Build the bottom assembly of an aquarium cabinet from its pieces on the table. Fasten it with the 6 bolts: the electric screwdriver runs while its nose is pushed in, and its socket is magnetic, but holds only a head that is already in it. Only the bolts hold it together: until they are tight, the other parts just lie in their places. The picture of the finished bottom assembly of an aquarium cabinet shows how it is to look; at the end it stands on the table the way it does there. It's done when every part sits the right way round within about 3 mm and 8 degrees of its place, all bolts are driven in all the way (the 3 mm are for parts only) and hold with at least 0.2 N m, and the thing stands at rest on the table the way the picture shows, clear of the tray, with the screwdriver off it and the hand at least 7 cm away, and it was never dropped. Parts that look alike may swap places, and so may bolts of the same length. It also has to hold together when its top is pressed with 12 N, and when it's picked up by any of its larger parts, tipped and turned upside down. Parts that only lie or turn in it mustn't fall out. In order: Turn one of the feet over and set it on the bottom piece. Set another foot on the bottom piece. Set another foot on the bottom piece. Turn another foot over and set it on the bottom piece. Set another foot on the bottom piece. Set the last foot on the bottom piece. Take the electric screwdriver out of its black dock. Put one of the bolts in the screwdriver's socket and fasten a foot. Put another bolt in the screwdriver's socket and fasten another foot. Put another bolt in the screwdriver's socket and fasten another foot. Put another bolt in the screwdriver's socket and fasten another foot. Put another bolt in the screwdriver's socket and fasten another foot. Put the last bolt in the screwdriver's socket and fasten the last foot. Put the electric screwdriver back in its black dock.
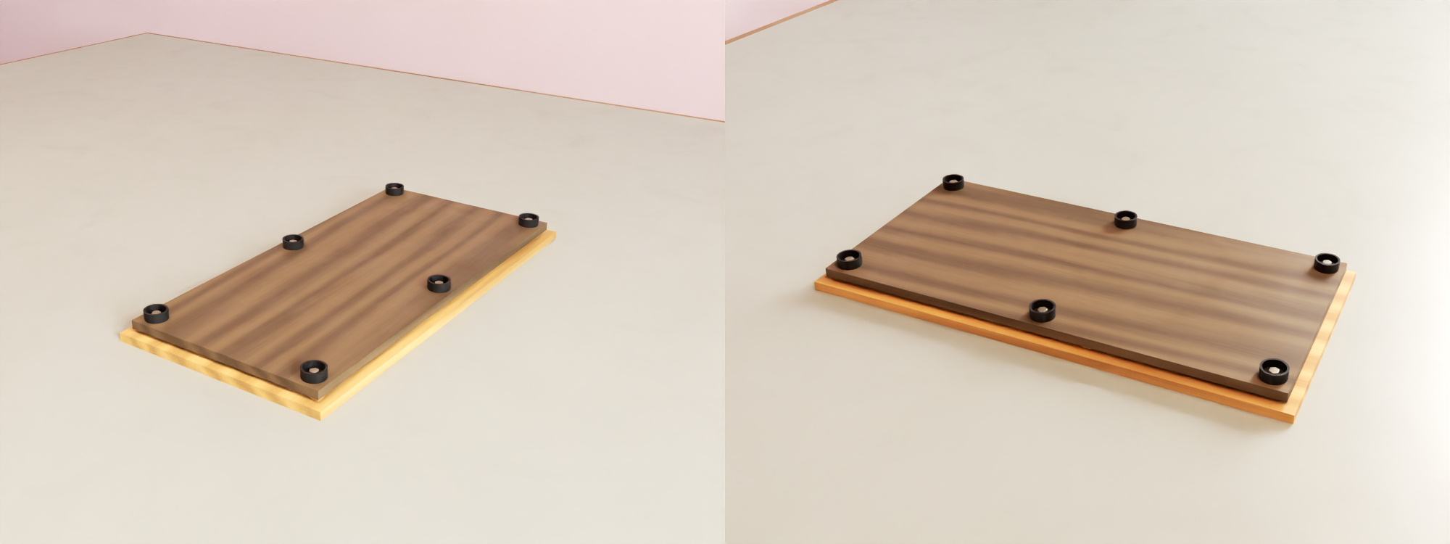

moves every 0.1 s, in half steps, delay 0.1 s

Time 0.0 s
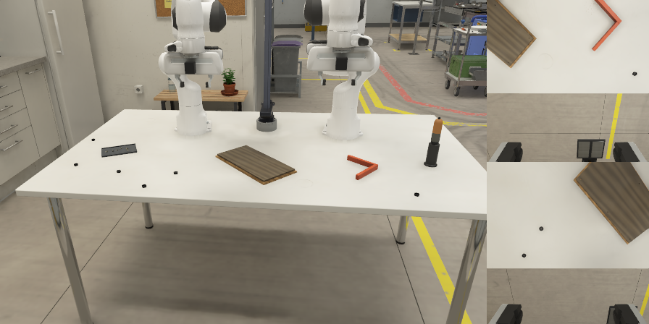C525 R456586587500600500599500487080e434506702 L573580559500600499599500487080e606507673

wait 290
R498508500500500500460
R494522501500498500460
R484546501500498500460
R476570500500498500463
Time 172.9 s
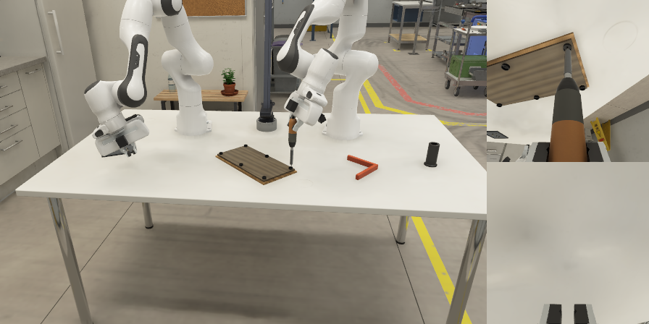C525 R387654600535594502592466518011e412520667 L540626589455588485531499405030e600508672

R444516561509532515500
R449514564509532515500
R455512565507534515500
R460512569507534515500
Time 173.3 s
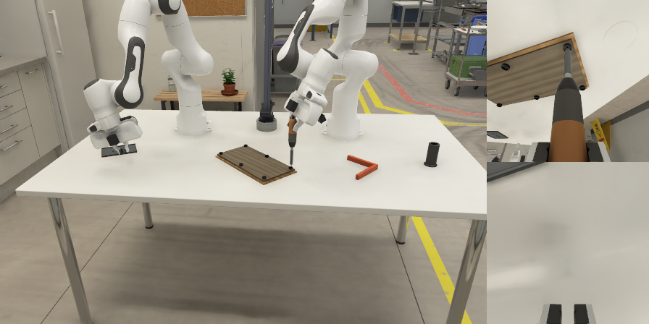C525 R375657613525597501597475493011e411518670 L540626589455588485531499405030e600508672

R462512570506534513500
R465514572505534513500
R467514573505534513500
R469514575505534513500
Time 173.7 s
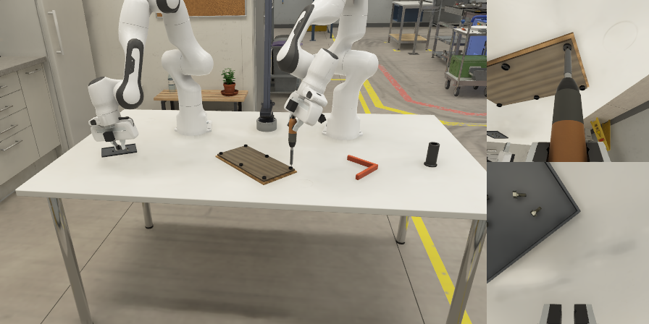C525 R367660628515599499593485467011e411517673 L540626589455588485531499405030e600508672

R472514577505534513500
R474514576505534513500
R474512570503530514500
R479512561502526512500
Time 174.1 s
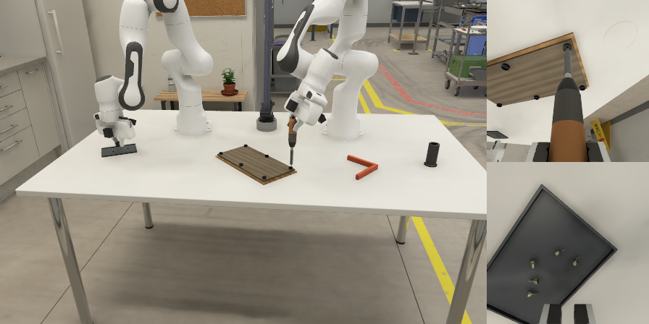C525 R361662644506600499583495444011e409516675 L540626589455588485531499405030e600508672

R486510545501520508500
R493508530503512504500
R497504515502506502500
hold
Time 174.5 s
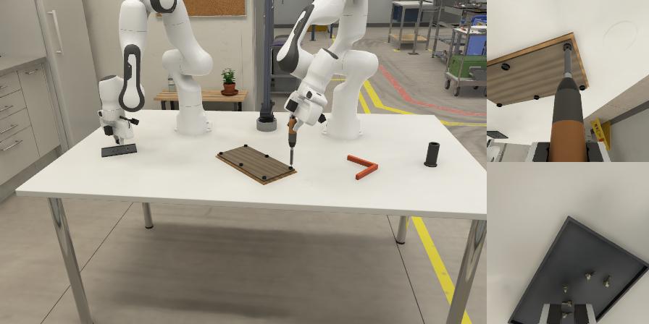C525 R358664653501600500575499434011e407516676 L540626589455588485531499405030e600508672

hold
hold
hold
hold
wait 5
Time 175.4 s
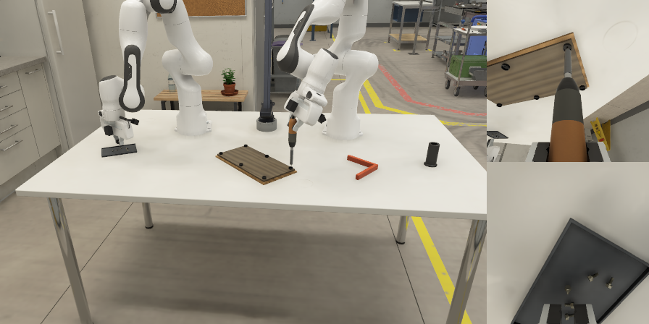C525 R358664653501600500575500434011e407517676 L540626589455588485531499405030e600508672

R500502500 L500500500
R500512500 L498502500
R500522500 L498506500
R500524500 L498506500
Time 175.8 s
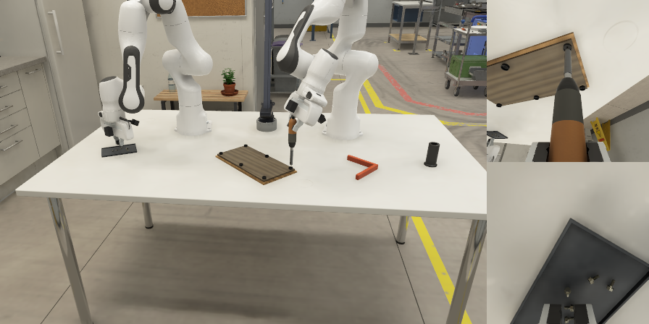C525 R358666653501600500575500434011e406517675 L540627589455588485531499405030e599508671

R500520500 L500504500
R500514500 L500502500
R500508500 L500502500
L500502500
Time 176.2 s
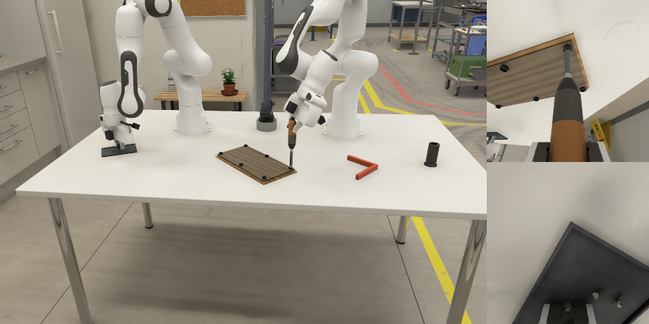C525 R358669653501600500575500434011e402520672 L539628589455588485531499405030e598508670

hold
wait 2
R500500500500500500503
hold
R500500500500500500497 L500500500
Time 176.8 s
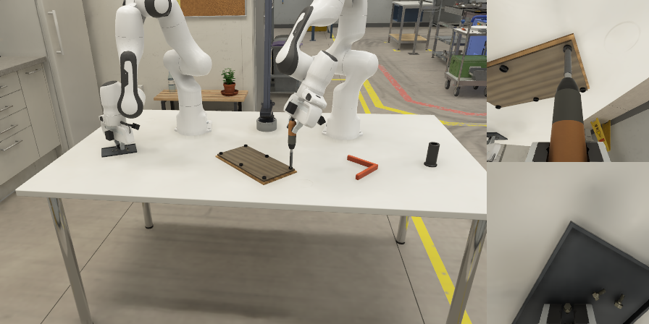C525 R358670653501600500575500434011e402520672 L539628589455588485531499405030e598508670

hold
L500502500
R500500500500500500497
hold
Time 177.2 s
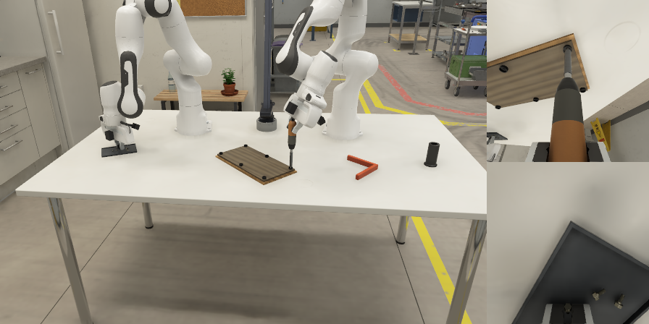C525 R358670653501600500575500434006e402520672 L539629589455588485531499405030e598508670

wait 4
L500500500
hold
L500502500
hold
hold
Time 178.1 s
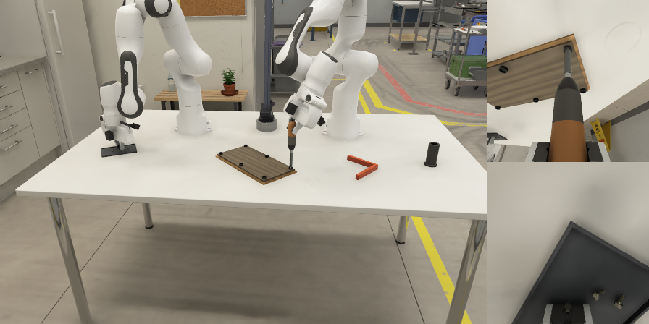C525 R358670653501600500575500434006e402520672 L539629589455588485531499405030e598508670

L500498500500502500500
hold
hold
hold
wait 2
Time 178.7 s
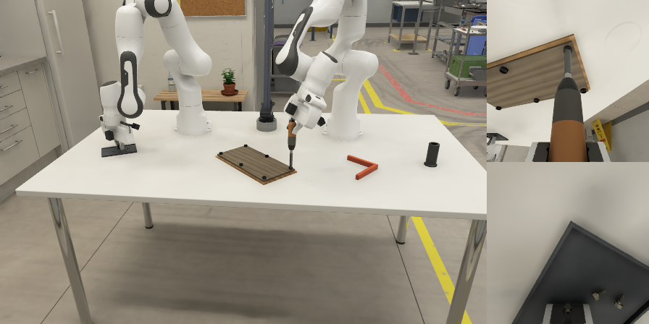C525 R358670653501600500575500434006e402520672 L539629589455588485530499405030e597508669

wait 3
R500498500
R502492500 L500502502
R503486504
R507486515 L501502504
R510494522
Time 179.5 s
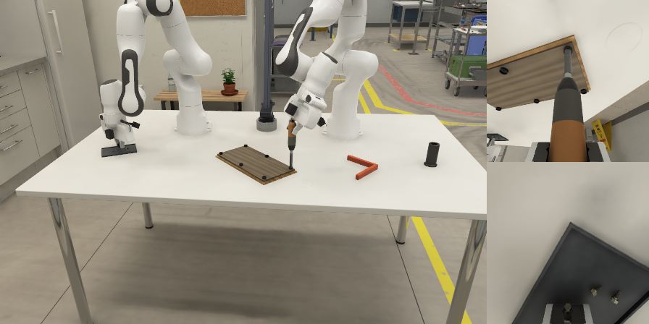C525 R359668654501600500575500434006e404519673 L539630589455588485530499405030e597508669

R507504517 L498500500
R503510506 L498500498
R502510502 L499500496
R500508500
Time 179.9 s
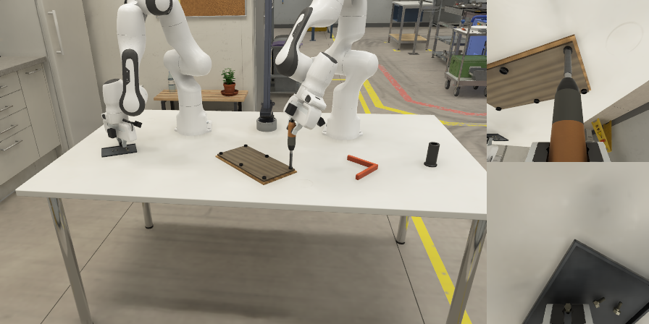C525 R360669656501600500575500434006e403519674 L539630589455588485530499405030e597508669

L504500497
R500504500 L504500499
L504500501
R500502500 L502500502
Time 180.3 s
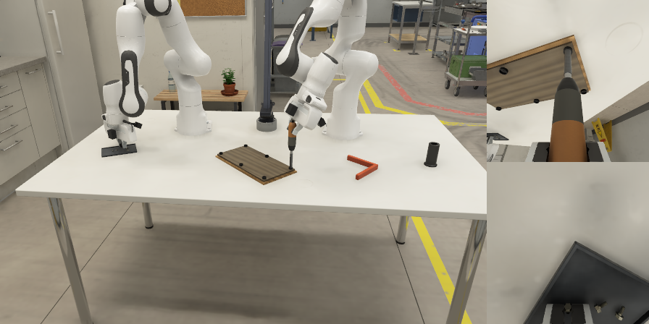C525 R360670656501600500575500434006e402520674 L540630589454588485530500405030e597508669

L500500502
L498500500
hold
hold
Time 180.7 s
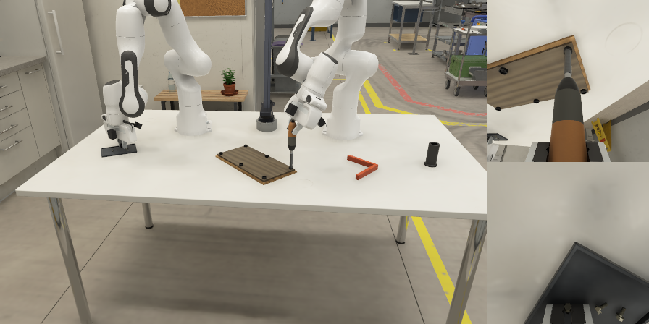C525 R360670656501600500575500434006e402520674 L539630589454588485530499405030e597508669

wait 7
R500500500500500500505
hold
hold
hold
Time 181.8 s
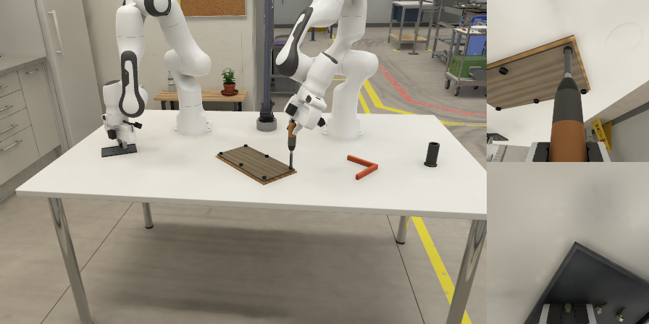C525 R360670656501600500575500434011e402520674 L539630589454588485530499405030e597508669

R498494500500498500500
R498484500500494500500
R500478500500484500503
R502480500500472500500
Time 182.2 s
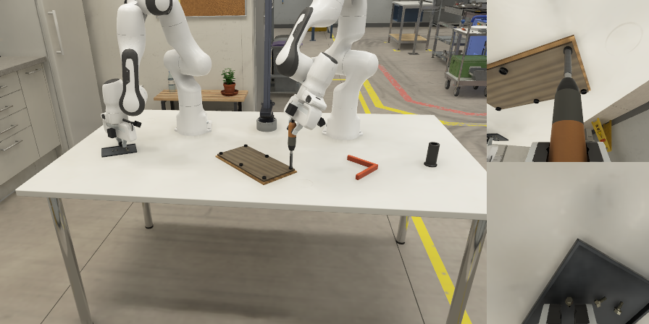C525 R360667656501600500577500436014e403519674 L539630589454588485530499405030e597508669

R502484500500466500500
R500486500500464500500
R498490500500462500500
R498492500500462500500
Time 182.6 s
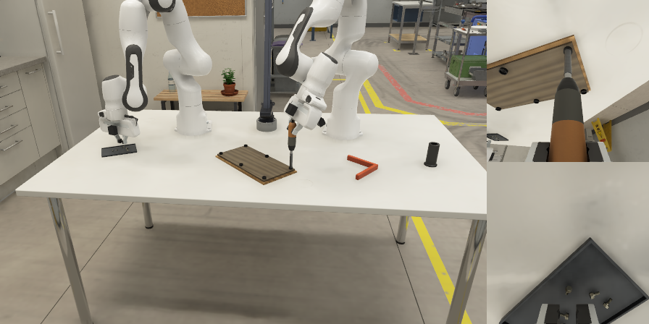C525 R360664656501600500591500458014e406516678 L539630589454588485530499405030e597508669

R500492498500462500500
R500492498500464500500
R500494500500464500500
R500494500498464500500
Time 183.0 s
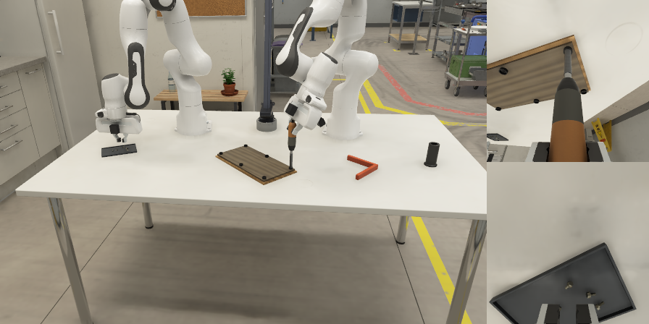C525 R360663656500600501599500485014e406515681 L539630589454588485530499405030e597508669

R500492498498462500500
R498492498500462500500
R498494500500462500500
R500494500500464500500
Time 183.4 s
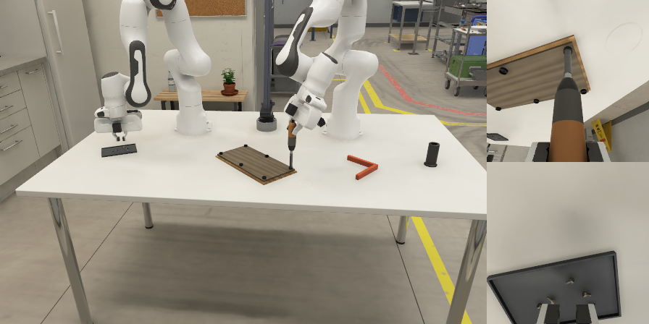C525 R360661656500600500599500514014e407514683 L539630589454588485530499405030e597508669

R500492498500464500500
R500492498500464500500
R500494500500462500500
R500494500500462500500
